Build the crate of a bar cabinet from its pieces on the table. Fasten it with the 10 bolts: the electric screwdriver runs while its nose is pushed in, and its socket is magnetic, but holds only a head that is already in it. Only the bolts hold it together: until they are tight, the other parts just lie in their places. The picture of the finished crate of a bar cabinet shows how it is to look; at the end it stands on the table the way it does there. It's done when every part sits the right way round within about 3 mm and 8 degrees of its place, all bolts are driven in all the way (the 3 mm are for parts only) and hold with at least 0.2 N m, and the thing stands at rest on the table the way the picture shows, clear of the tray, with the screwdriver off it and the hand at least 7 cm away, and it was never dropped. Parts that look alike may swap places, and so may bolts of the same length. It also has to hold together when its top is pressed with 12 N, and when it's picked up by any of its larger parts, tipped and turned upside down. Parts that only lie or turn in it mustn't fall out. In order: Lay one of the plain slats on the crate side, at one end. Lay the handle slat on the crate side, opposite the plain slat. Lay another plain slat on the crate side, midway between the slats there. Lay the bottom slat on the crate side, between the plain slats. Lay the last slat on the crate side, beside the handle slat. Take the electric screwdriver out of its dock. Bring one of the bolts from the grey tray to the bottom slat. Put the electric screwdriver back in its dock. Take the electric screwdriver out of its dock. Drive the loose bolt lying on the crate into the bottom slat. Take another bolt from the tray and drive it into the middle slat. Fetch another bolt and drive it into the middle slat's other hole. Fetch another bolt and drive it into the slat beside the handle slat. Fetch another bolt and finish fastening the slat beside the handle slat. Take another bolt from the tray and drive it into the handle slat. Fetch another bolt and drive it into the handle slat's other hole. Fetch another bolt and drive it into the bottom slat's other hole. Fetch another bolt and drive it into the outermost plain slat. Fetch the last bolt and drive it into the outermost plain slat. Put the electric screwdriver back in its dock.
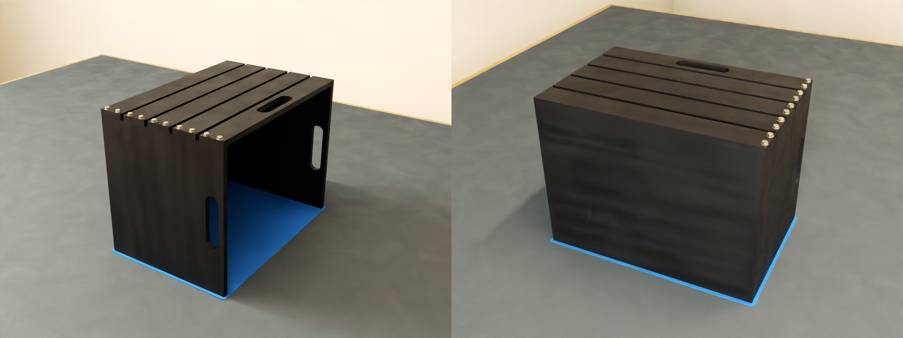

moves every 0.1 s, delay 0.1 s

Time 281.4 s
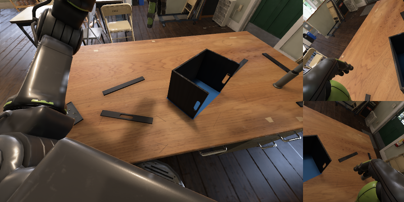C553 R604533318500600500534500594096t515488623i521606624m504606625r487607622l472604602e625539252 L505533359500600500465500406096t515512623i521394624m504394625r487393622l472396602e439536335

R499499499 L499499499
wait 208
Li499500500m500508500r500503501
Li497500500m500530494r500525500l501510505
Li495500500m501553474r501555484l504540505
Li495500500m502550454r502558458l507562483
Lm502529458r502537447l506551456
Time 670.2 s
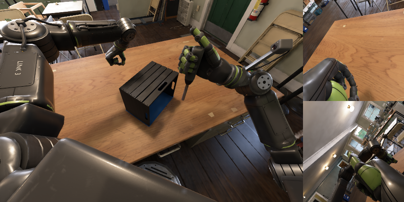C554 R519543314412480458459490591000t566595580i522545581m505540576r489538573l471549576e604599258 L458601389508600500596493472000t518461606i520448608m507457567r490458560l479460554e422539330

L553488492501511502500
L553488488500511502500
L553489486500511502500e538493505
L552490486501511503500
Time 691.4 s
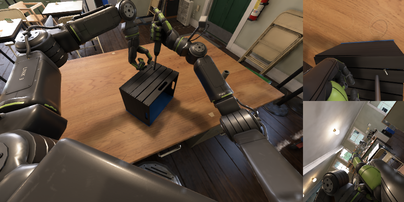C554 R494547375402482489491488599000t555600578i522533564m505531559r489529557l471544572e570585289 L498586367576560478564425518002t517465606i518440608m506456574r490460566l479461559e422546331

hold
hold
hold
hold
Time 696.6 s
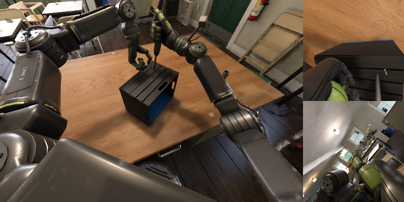C554 R494547375402482489491488599000t555600578i522533563m505531559r489529557l471544572e570585289 L498586367576560478564425518002t517465606i518440608m506456574r490460566l479461559e422546331

hold
hold
hold
hold
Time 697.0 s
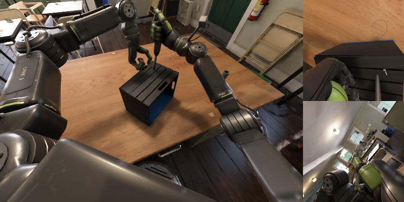C554 R494547375402482489491488599000t555600578i522533563m505531559r489529557l471544572e570585289 L498586367576560478564425518002t517465606i518440608m506456574r490460566l479461559e422546331

hold
hold
hold
hold
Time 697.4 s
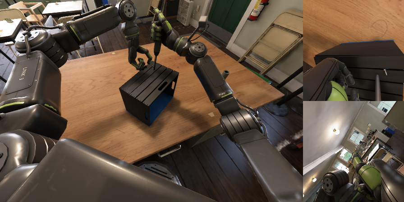C554 R494547375402482489491488599000t555600578i522533563m505531559r489529557l471544572e570585289 L498586367576560478564425518002t517465606i518440608m506456574r490460566l479461559e422546331

hold
hold
hold
hold
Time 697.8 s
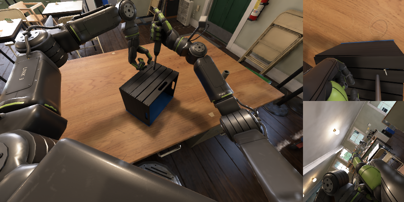C554 R494547375402482489491488599000t555600578i522533563m505531559r489529557l471544572e570585289 L498586367576560478564425518002t517465606i518440608m506456574r490460566l479461559e422546331

hold
hold
hold
hold
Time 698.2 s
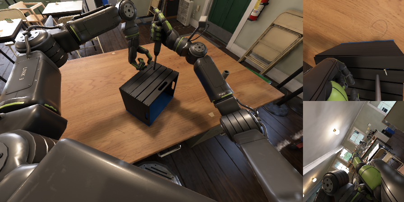C554 R494547375402482489491488599000t555600578i522533563m505531559r489529557l471544572e570585289 L498586367576560478564425518002t517465606i518440608m506456574r490460566l479461559e422546331

hold
hold
hold
hold
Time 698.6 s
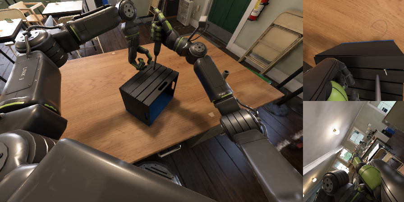C554 R494547375402482489491488599000t555600578i522533563m505531559r489529557l471544572e570585289 L498586367576560478564425518002t517465606i518440608m506456574r490460566l479461559e422546331

hold
hold
hold
hold
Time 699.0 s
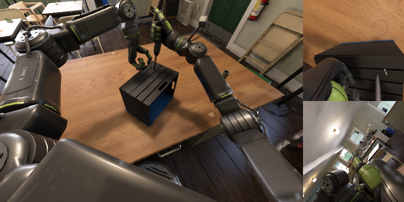C554 R494547375402482489491488599000t555600578i522533563m505531559r489529557l471544572e570585289 L498586367576560478564425518002t517465606i518440608m506456574r490460566l479461559e422546331

hold
hold
hold
hold
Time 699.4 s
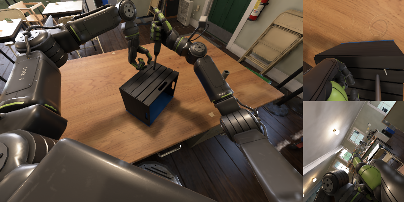C554 R494547375402482489491488599000t555600578i522533563m505531559r489529557l471544572e570585289 L498586367576560478564425518002t517465606i518440608m506456574r490460566l479461559e422546331

hold
hold
hold
hold
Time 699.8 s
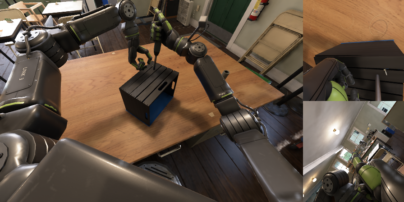C554 R494547375402482489491488599000t555600578i522533563m505531559r489529557l471544572e570585289 L498586367576560478564425518002t517465606i518440608m506456574r490460566l479461559e422546331

hold
hold
hold
hold
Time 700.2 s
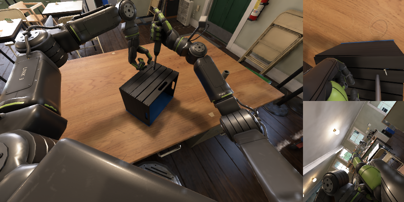C554 R494547375402482489491488599000t555600578i522533563m505531559r489529557l471544572e570585289 L498586367576560478564425518002t517465606i518440608m506456574r490460566l479461559e422546331

hold
hold
hold
hold
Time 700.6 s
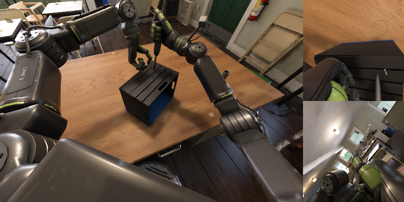C554 R494547375402482489491488599000t555600578i522533563m505531559r489529557l471544572e570585289 L498586367576560478564425518002t517465606i518440608m506456574r490460566l479461559e422546331

hold
hold
hold
hold
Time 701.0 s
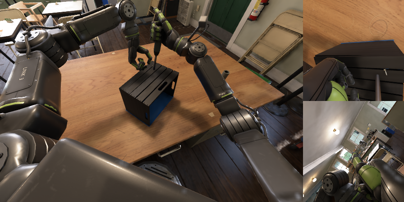C554 R494547375402482489491488599000t555600578i522533563m505531559r489529557l471544572e570585289 L498586367576560478564425518002t517465606i518440608m506456574r490460566l479461559e422546331

hold
hold
hold
hold
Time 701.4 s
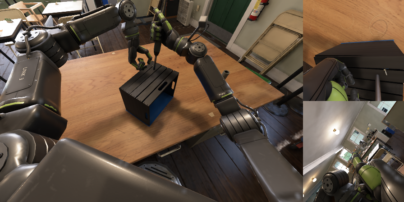C554 R494547375402482489491488599000t555600578i522533563m505531559r489529557l471544572e570585289 L498586367576560478564425518002t517465606i518440608m506456574r490460566l479461559e422546331

hold
hold
hold
hold
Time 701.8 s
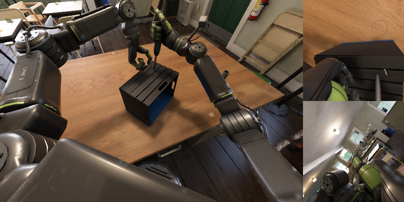C554 R494547375402482489491488599000t555600578i522533563m505531559r489529557l471544572e570585289 L498586367576560478564425518002t517465606i518440608m506456574r490460566l479461559e422546331

hold
hold
hold
hold
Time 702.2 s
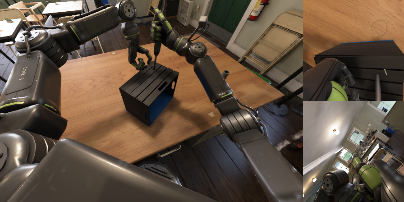C554 R494547375402482489491488599000t555600578i522533563m505531559r489529557l471544572e570585289 L498586367576560478564425518002t517465606i518440608m506456574r490460566l479461559e422546331

hold
hold
hold
hold
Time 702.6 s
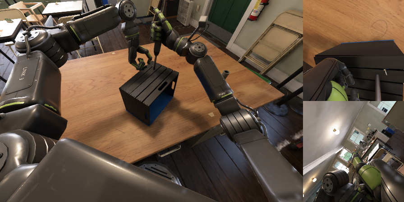C554 R494547375402482489491488599000t555600578i522533563m505531559r489529557l471544572e570585289 L498586367576560478564425518002t517465606i518440608m506456574r490460566l479461559e422546331

hold
hold
hold
hold
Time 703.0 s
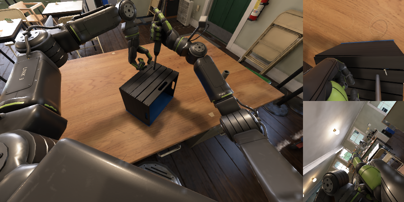C554 R494547375402482489491488599000t555600578i522533563m505531559r489529557l471544572e570585289 L498586367576560478564425518002t517465606i518440608m506456574r490460566l479461559e422546331

hold
hold
hold
hold
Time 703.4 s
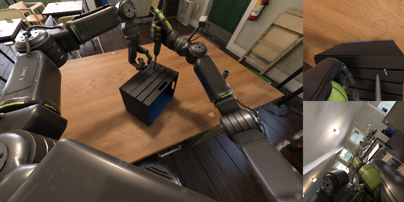C554 R494547375402482489491488599000t555600578i522533563m505531559r489529557l471544572e570585289 L498586367576560478564425518002t517465606i518440608m506456574r490460566l479461559e422546331

hold
hold
hold
hold
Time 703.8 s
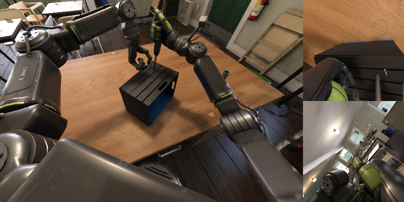C554 R494547375402482489491488599000t555600578i522533563m505531559r489529557l471544572e570585289 L498586367576560478564425518002t517465606i518440608m506456574r490460566l479461559e422546331

hold
hold
hold
hold
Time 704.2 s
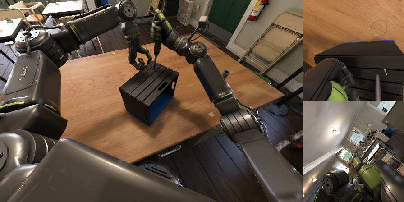C554 R494547375402482489491488599000t555600578i522533563m505531559r489529557l471544572e570585289 L498586367576560478564425518002t517465606i518440608m506456574r490460566l479461559e422546331

R501502498
R501501498e504498500
R501498498
R501495498e505495501
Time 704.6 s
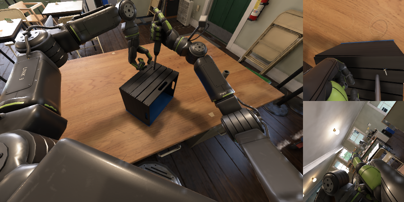C554 R494546375402482489491489599000t555600578i522533563m505531559r489529557l471544572e571584290 L498586367576560478564425518002t517465606i518440608m506456574r490460566l479461559e422546331

R501492498
R501487498e505490503
R501487497 Le501497500
R501490498e504490502
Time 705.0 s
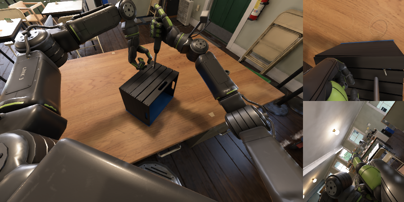C554 R494543374402481489491490599000t555600578i522533563m505531559r489529557l471544572e573581290 L498586367576560478564425518002t517465606i518440608m506456574r490460566l479461559e422546331

R501493498
hold
hold
hold
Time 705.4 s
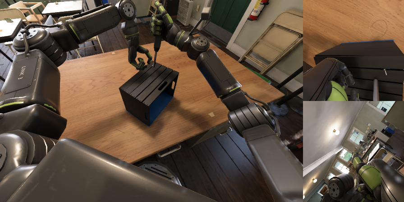C554 R494541374403480489491490599000t555600578i522533563m505531559r489529557l471544572e575579291 L498586367577560478564425518002t517465606i518440608m506456574r490460566l479461559e422545331

R501497498
hold
hold
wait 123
L499495498502503501500
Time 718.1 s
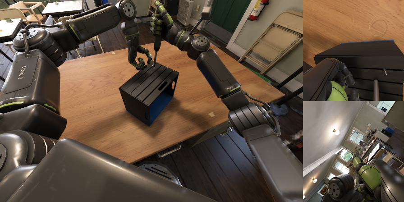C554 R495541374403480489491490599000t555600578i522533563m505531559r489529557l471544572e575579291 L498586367576560478564425518002t517465606i518440608m506456574r490460566l479461559e422545331

L496490497504508502500
L492481496509515503500
L488472495513522505500
L485469493516526506500
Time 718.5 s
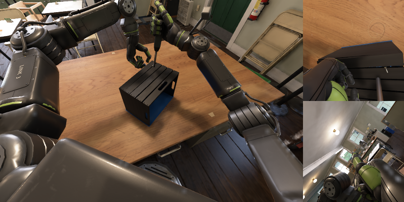C554 R494541374403480489491490599000t555600578i522533563m505531559r489529557l471544572e575579290 L495582366572564473567426505002t517465606i518440608m506456574r490460566l479461559e421543330

L484471492518529507500
L485476492518530507500
L486481492517529507500
L486485491518529507500e486491491
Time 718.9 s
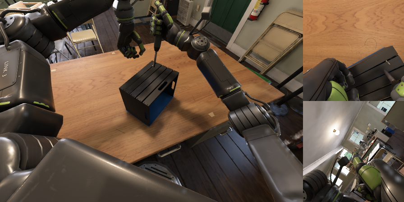C554 R495541374403480489491490599000t555600578i522533563m505531559r489529557l471544572e575579291 L488571363552578465566437459002t518465606i518440608m506456574r490460566l479461559e418536328

L485486491518530507500
R500496498 L484488490518530507500
R500493498 L484490490518530507500
R501488499 L485494489518530507500
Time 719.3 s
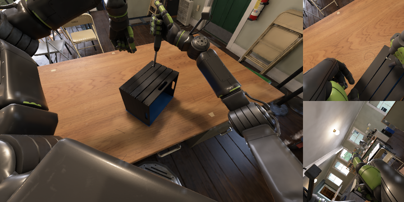C554 R494541375403480489491490599000t555600578i522533563m505531559r489529557l471544572e574579291 L480566361528591470544460420002t518465606i518440608m506456574r490460566l479461559e411534323

R501484499 L485498489517529507500
R501482498 L485503489517529507500
R500482497 L485507489516528506500e470511477
R500484498 L488508491513522505500
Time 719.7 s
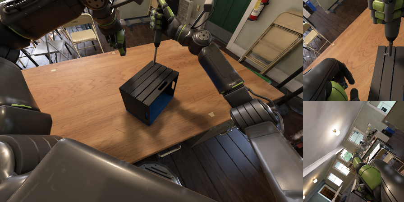C554 R495535375403481489491490599000t555600578i522533563m505531559r489529557l471544572e575575292 L473566357508599487507487401002t518465606i518440608m506456574r490460566l479461559e400537316

R500488498 L492505493509515503500
R501494499 L497503496505508502500
hold
hold
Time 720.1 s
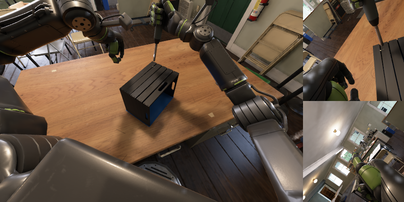C554 R494532375403481489491490599000t555600578i522533563m505531559r489529557l471544572e576573293 L469570356502600500484500401002t518465606i518440608m506456574r490460566l479461559e392542310

hold
R500498497
hold
hold
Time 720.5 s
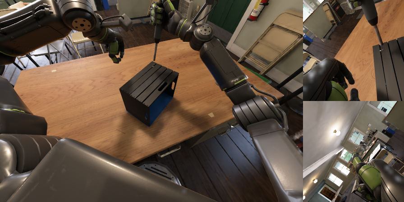C554 R494532375403481489491490599000t555600578i522533563m505531559r489529557l471544572e575573293 L468570356501600501483501402002t518465606i518440608m506456574r490460566l479461559e392542309

B505493509
B514482524
B524470541
B531462551
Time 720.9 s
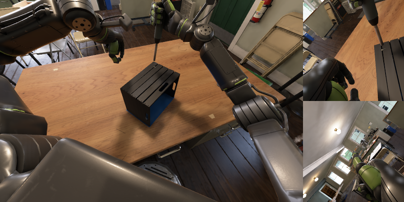C553 R495532375402481489491490599000t555600578i522533563m505531559r489529557l471544572e578573293 L469570356502600501483501401002t518465606i518440608m506456574r490460566l479461559e395541311

B533459554
L501499500500501500500 B530463549
B522472538
B512485522
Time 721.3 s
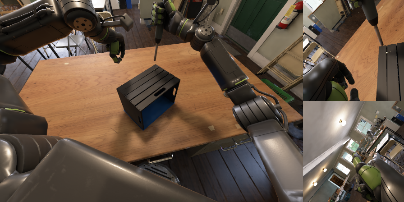C554 R495532375403480489491490599000t555600578i522533563m505531559r489529557l471544572e576573294 L469570356501600501483501402002t518465606i518440608m506456574r490460566l479461559e392541309

hold
hold
hold
hold
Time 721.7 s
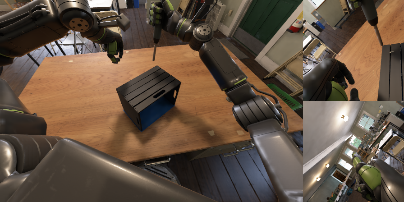C554 R494532374403481489491489599000t555600578i522533563m505531559r489529557l471544572e576573292 L468570355502600501482501402002t518465606i518440608m506456574r490460566l479461559e391542308

hold
L504499499
hold
hold
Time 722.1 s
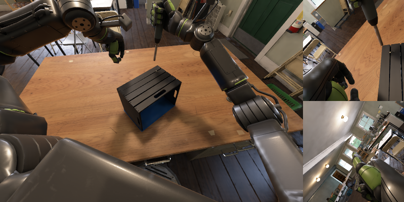C554 R495532375403480489491490599000t555600578i522533563m505531559r489529557l471544572e575573292 L469570356501600501482501402002t518465606i518440608m506456574r490460566l479461559e392542309

hold
hold
hold
hold
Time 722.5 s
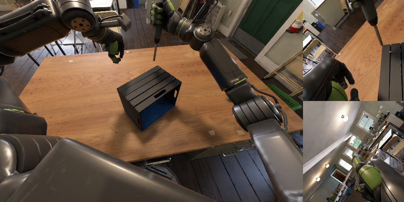C554 R494532375403481489491490599000t555600578i522533563m505531559r489529557l471544572e576573293 L468570355502600501482501402002t518465606i518440608m506456574r490460566l479461559e392542309

hold
hold
hold
hold
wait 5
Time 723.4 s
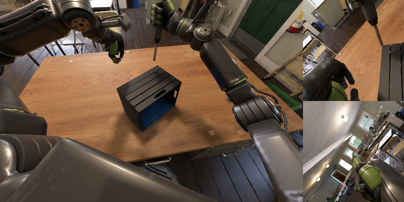C554 R494532375403481489491490599000t555600578i522533563m505531559r489529557l471544572e576573293 L468570355502600501482501402002t518465606i518440608m506456574r490460566l479461559e392542309

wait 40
R505499498500501500500
R512501498500503499500
R524504498500505499500
R537506497500508499500
R547508497500510498500
